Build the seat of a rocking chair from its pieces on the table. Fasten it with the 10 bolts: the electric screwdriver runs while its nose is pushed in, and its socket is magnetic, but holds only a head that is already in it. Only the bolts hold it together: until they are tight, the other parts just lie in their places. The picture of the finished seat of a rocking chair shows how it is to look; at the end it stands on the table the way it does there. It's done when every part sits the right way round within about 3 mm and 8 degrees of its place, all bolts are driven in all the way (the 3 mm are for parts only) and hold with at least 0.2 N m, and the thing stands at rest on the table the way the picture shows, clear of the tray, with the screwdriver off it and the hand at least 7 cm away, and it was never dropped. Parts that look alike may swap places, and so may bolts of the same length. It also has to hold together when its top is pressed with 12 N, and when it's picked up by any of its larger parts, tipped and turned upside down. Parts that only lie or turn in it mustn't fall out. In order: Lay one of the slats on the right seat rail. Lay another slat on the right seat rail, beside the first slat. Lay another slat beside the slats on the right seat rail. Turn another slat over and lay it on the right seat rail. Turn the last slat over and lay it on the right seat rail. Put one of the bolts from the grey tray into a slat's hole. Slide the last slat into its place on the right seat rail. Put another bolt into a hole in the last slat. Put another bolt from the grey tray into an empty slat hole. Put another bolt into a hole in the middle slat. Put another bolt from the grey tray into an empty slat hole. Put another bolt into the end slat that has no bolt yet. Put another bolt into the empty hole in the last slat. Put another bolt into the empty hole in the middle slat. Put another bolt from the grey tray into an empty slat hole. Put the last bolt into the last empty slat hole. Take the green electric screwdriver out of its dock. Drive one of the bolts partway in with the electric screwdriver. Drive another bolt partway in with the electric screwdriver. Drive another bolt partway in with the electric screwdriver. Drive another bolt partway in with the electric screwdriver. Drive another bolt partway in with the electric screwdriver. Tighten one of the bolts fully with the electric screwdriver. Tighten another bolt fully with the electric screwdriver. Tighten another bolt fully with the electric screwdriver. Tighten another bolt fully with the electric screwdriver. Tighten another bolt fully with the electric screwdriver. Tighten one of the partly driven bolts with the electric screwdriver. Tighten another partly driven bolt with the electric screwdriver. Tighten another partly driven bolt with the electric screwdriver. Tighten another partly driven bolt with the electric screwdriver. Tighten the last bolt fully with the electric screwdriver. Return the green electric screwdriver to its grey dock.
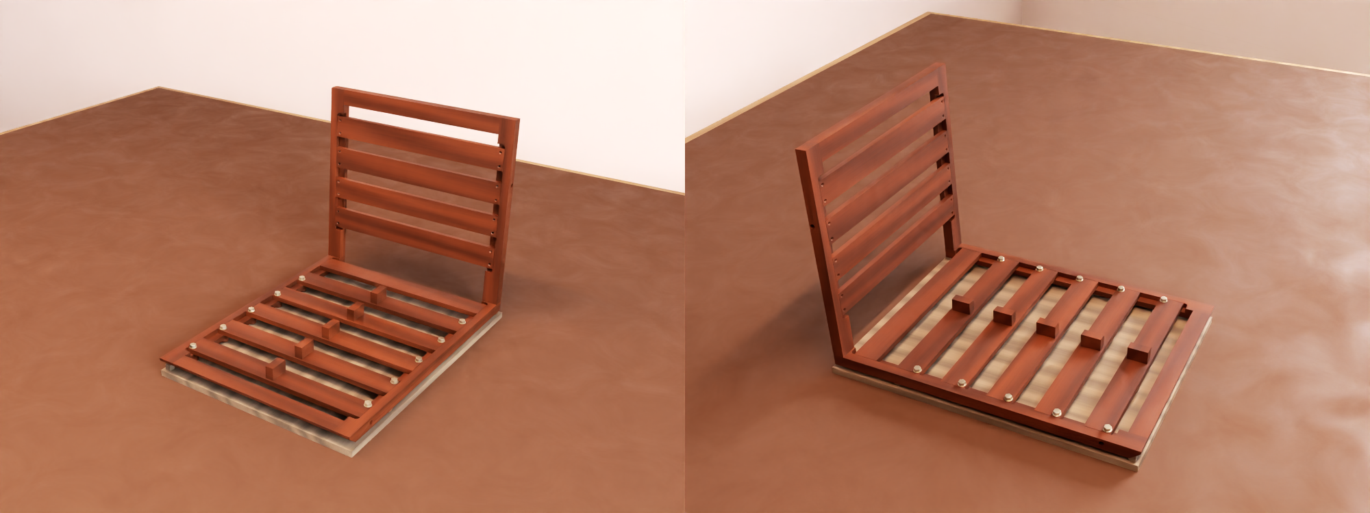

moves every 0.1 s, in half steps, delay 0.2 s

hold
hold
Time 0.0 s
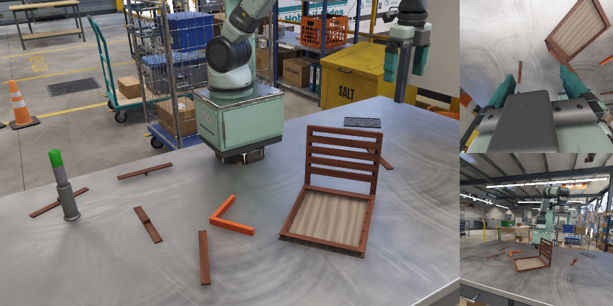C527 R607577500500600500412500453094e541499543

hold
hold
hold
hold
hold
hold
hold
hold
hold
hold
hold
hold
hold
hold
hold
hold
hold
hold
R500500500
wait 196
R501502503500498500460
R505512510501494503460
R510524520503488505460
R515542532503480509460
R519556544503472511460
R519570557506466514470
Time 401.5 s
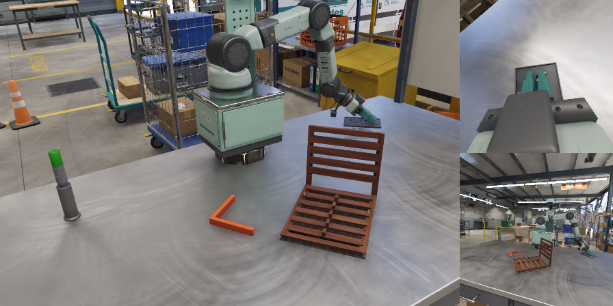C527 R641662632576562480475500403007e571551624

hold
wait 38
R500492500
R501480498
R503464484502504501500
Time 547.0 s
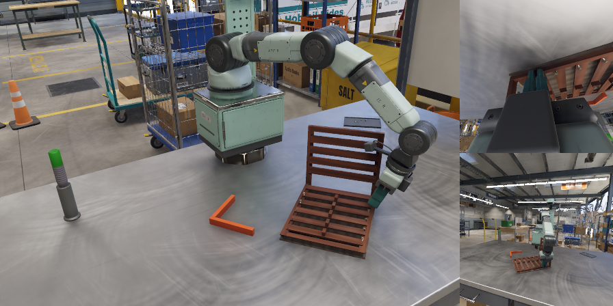C527 R589660478470593520444500417006e558557512

hold
hold
hold
hold
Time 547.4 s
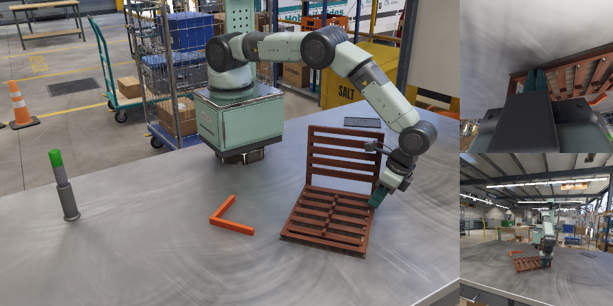C527 R590660478470593520444500417006e558557512

hold
hold
hold
hold
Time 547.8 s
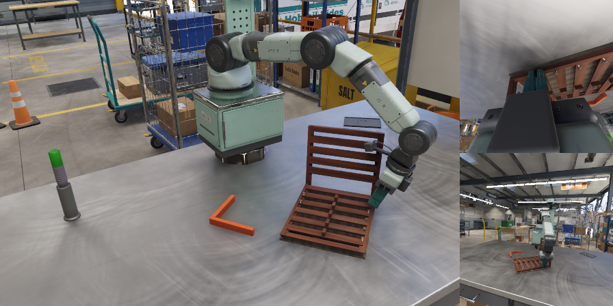C527 R590660479470593520444500417006e558557512

hold
hold
hold
hold
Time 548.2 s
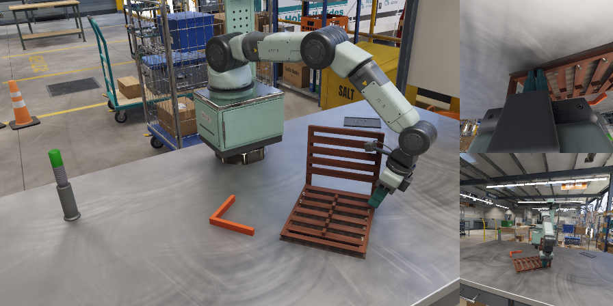C527 R589660478470593520444500417006e558557512

hold
hold
hold
hold
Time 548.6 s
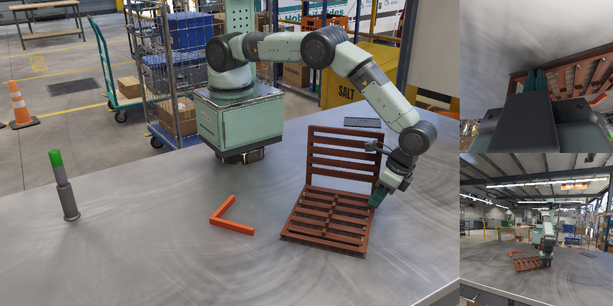C527 R590660478470593520444500417006e558557512

hold
hold
hold
hold
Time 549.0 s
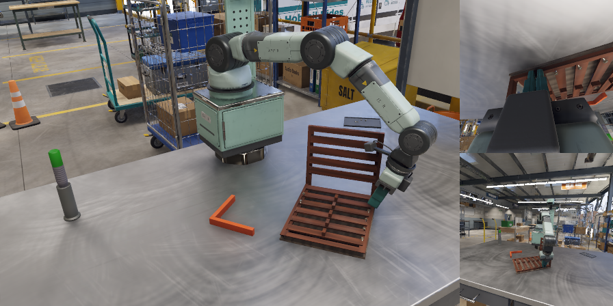C527 R590660478470593520444500417006e558557512

hold
hold
hold
hold
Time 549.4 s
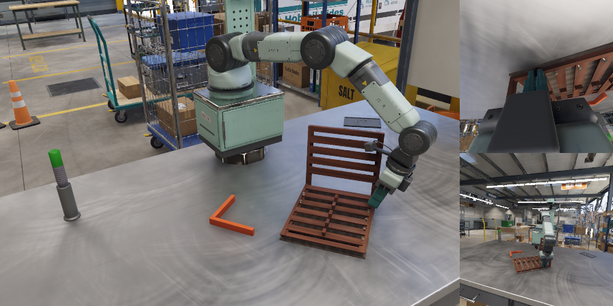C527 R589660478470593520444500417006e558557512

hold
hold
hold
hold
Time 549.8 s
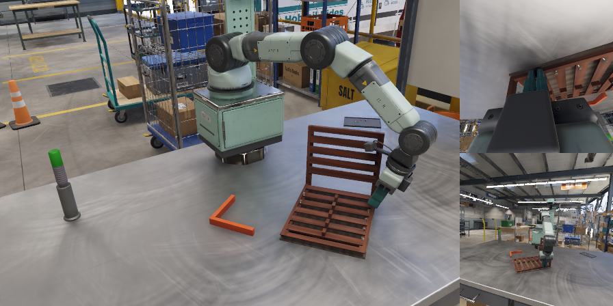C527 R589660479470593520444500417006e558557512

hold
hold
R500500500500500500505
hold
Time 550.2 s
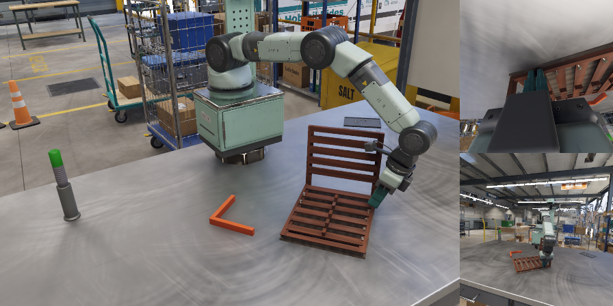C527 R589660478470593520444500417006e558557512

hold
hold
hold
R500494500
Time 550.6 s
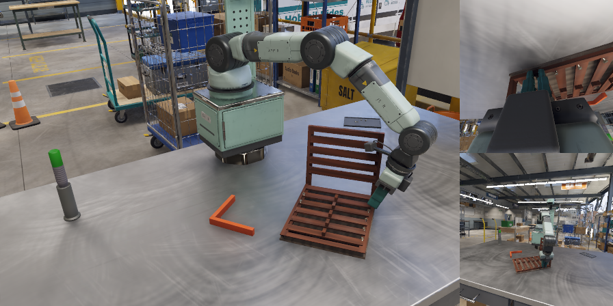C527 R590660479470593520444500417011e558557512

R500480500
R506462502501502498500
R517446506502506494500
R539438517503512484500
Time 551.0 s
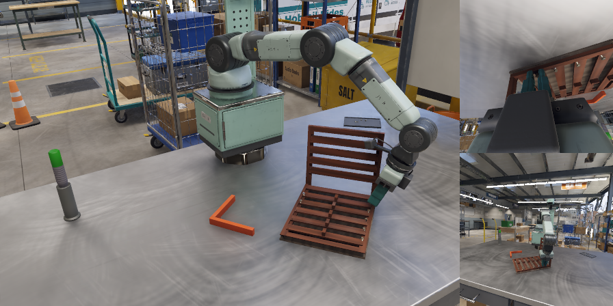C527 R590657479471593520444500417011e558556512

R565438527506520475500
R581448541509524467500
R590462554512524464500
R588476566514520464500
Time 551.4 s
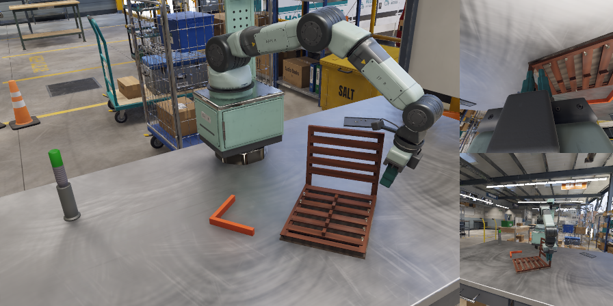C527 R600644483487596526435511424011e555546513

R580486577514514464500
R571490586511506466500
R561492591506500468500
R551494596502494469500
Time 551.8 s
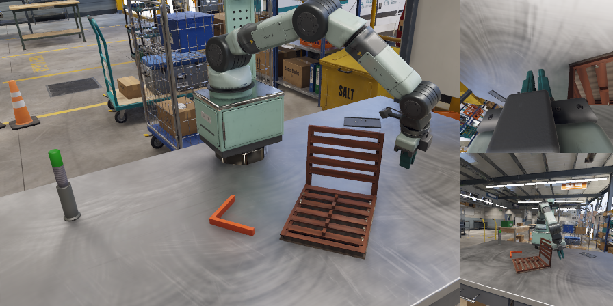C527 R618639498516593534433535435011e553538513

R539498599497490470500
R528502602493486470500
R519504605490482472500
R512506605487480475500
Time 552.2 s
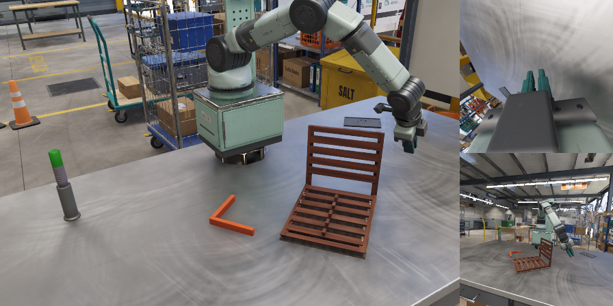C527 R629638520535587536446550432011e551533515

R508506606485480476500
R501506606483480475500
R496508604482480477500
R492510603479480481500
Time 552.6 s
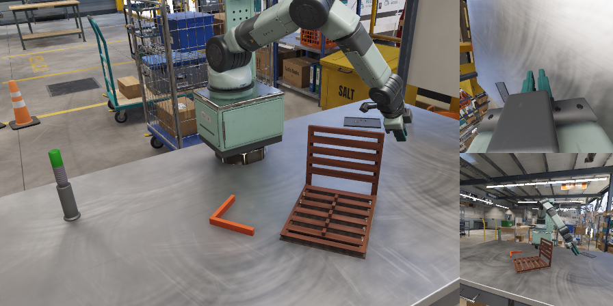C527 R631639543546583533467550420011e550530516

R489510604478480482500
R488510601480480485500
R488512601479482487500
R490514602480486491500
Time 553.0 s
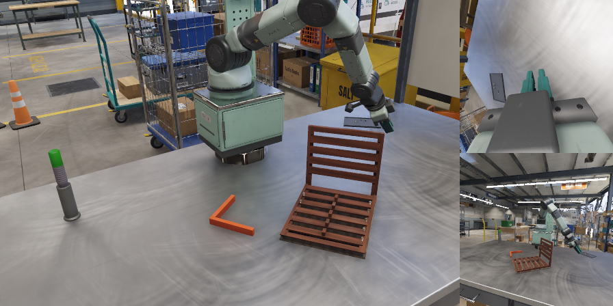C527 R629641566553580528487540409011e555530522

R494514603480488496500
R496514602481490500500
R495514599484494503500
R496516602484498505500
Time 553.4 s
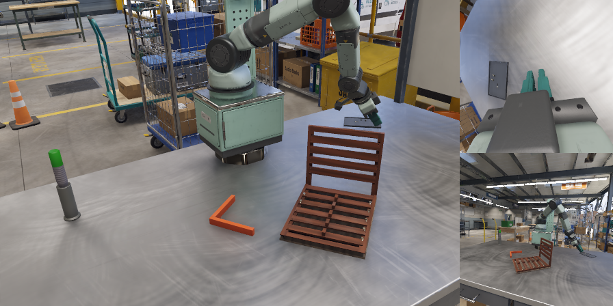C527 R627644589555581522500526404011e567527541

R500516597485502508500
R500516597485504508500
R500518597485506508500
R499520594485508508500
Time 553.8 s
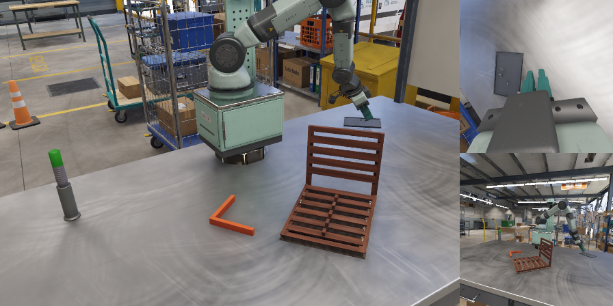C527 R627648610551585512500515401011e574525572

R500520584487508508500e463518658
R500518571489508507500
R500518559492508504500
R497518541495506503500
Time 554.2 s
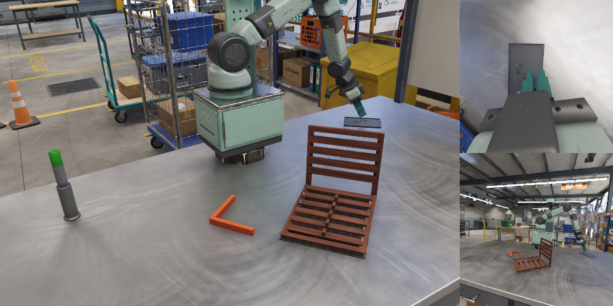C527 R627653629546589500494504400011e569527607

R497516522
R499512508497502501500
R501506503
hold
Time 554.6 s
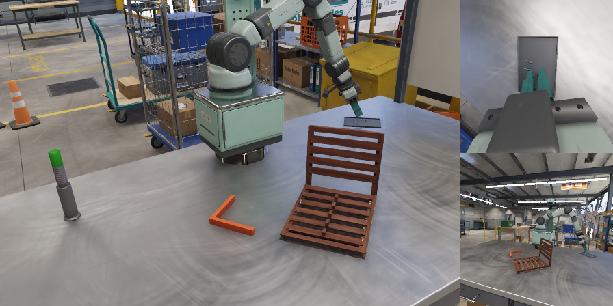C527 R626656637545589496490500400011e564532622

hold
hold
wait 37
R500500500501500498500
R501502498499500491500
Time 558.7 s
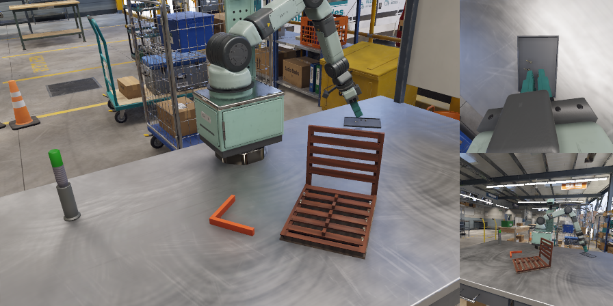C527 R627657637545589495490500401011e565533622

R499504497498500487500e473510546
R496504499497500482500
R498504499497502478500
R499504502498502474500
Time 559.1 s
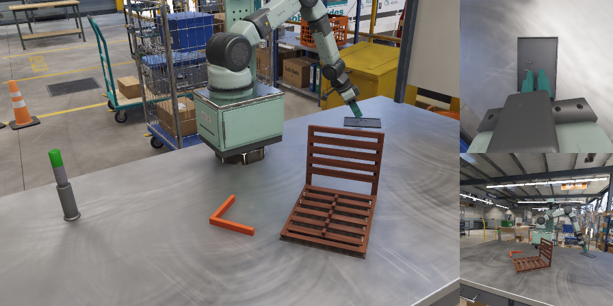C527 R626657637551586494490499401011e561534628

R499504504498500474500
R497504501497500476500
R498506499497500476500
R497506501499500477500
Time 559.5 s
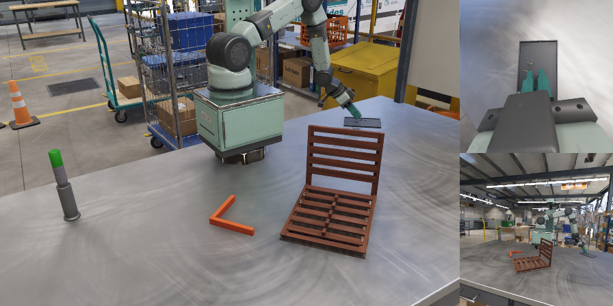C527 R626658637566575492489499401011e564537626

R497506501498500480500
R498508499498500487500
R499508497499500491500
R499508497
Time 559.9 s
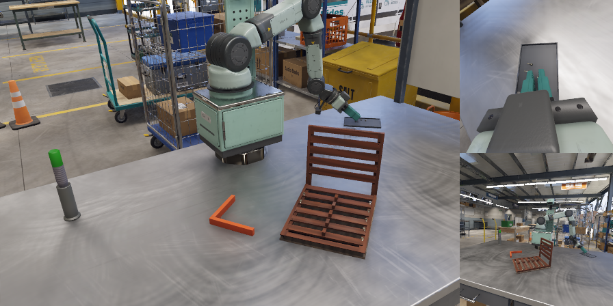C527 R625659637576564491489500401011e564543630

R500506500
R502504501
R500504500
R500504500
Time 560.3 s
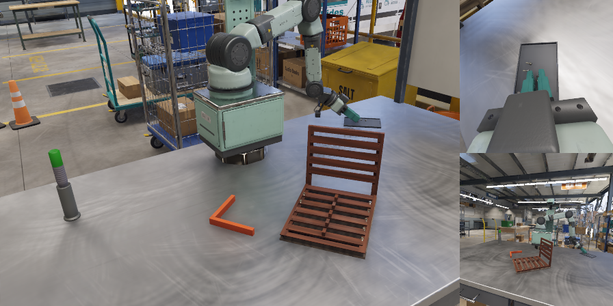C527 R625661637578562491489500401011e564545631

hold
R500502500
R500504500
R500504500
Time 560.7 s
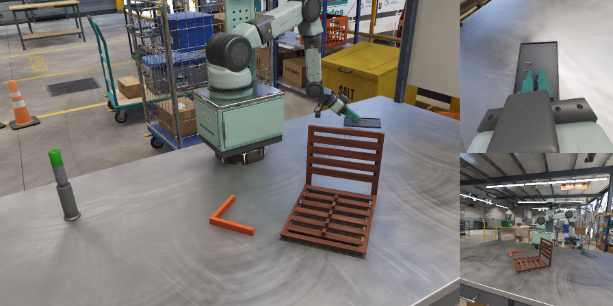C527 R625661637578562491489500401011e564546631

R500500500
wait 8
R498502499
R498502499500500500496
hold
R499502502500500500496
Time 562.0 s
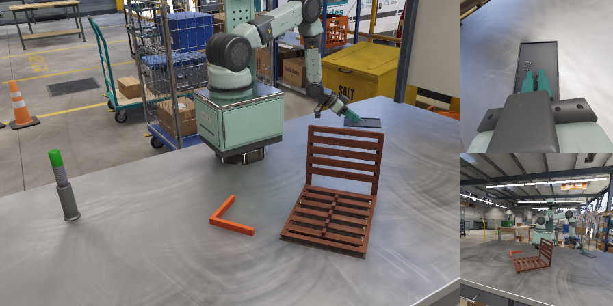C527 R625662637578562491489500401011e564546631

R500502500500500500497
hold
R500502500
hold
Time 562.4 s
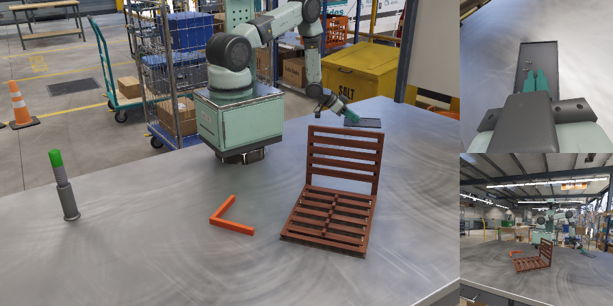C527 R625662637579561491489500401006e564546631

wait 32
R500500500
R500492500
R501478498501502503500
R501462484505504504500
R503452465509508505500
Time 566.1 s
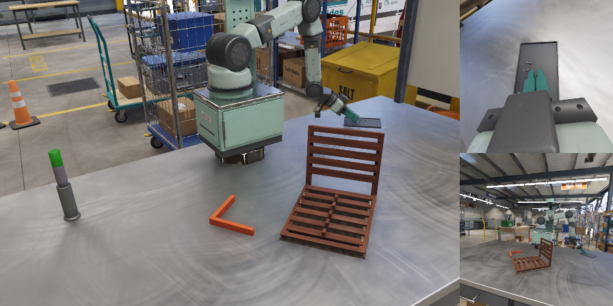C527 R625661637578562491489500401006e564546631

R505448445515514507500
R506448430520516509500
R503450419523518507500
R499450411525522508500
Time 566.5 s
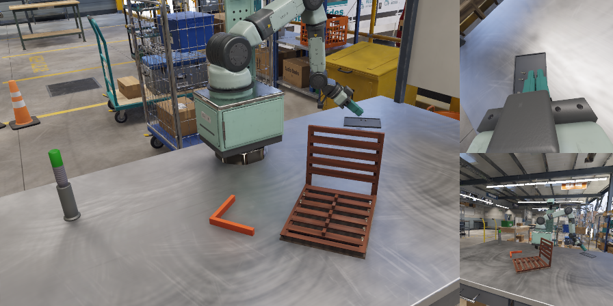C527 R626650628575566491481508402006e565534623

R496452408526524511500
R494454408527524509500
R494454410527524509500
R492454409527524509500
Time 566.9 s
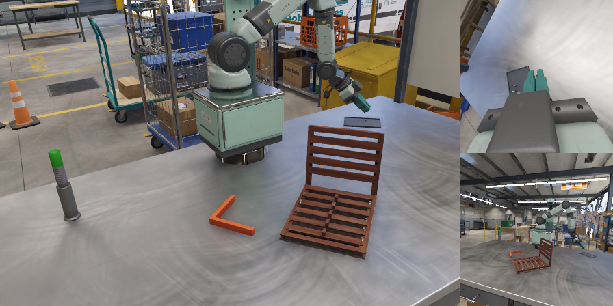C527 R626639609569572492464524410006e566520604

R485454409529524507500
R478456413527524507500
R476456412527528507500
R475458416528528505500
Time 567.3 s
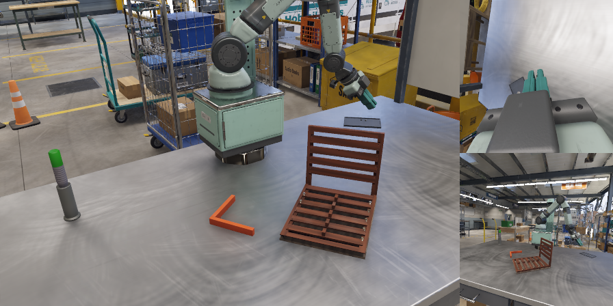C527 R623629589563577496447539425006e562509581

R471460413530528505500
R468460412530528505500
R463460412528530503500
R459464413528530503500
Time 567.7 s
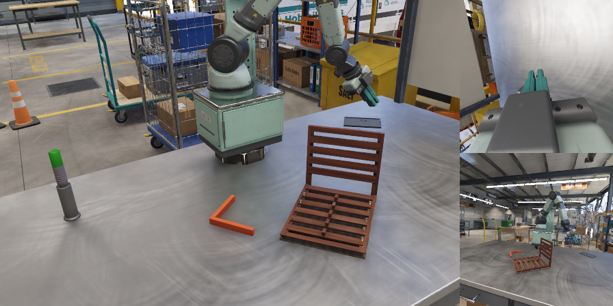C527 R617620570559581500431551448006e551500561

R458464415528530503500
R456462416528532503500
R450466421529534501500
R442468420529536501500
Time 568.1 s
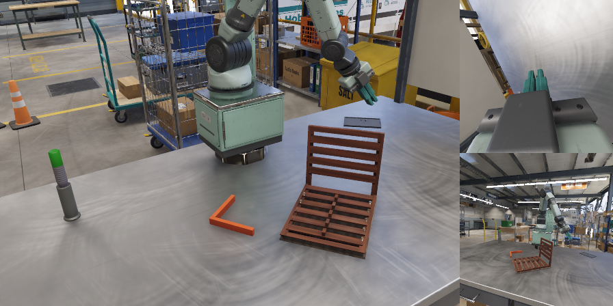C527 R608611551558581504421557477006e534495543

R439470421529536501500
R439472423529536501500
R436478425530538499500
R430484425530540499500
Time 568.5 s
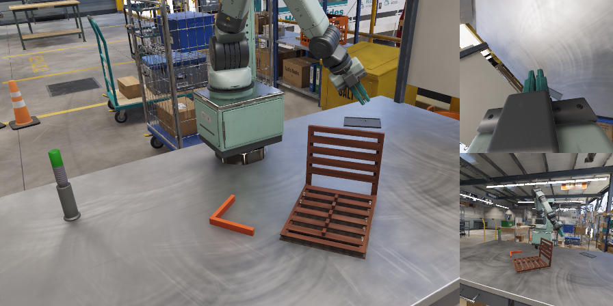C527 R595604535558581506419558512006e512493530

R425488427529542501500
R422492429527544500500
R417500431527546502500
R418508436528546503500
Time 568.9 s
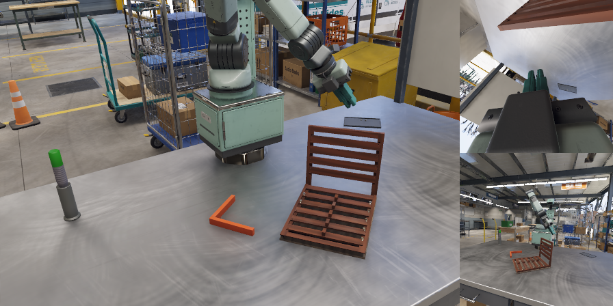C527 R580601519560580506428551548006e491495524

R419520440528550505500
R420532442525552506500
R422544443525552508500
R429556446524552510500
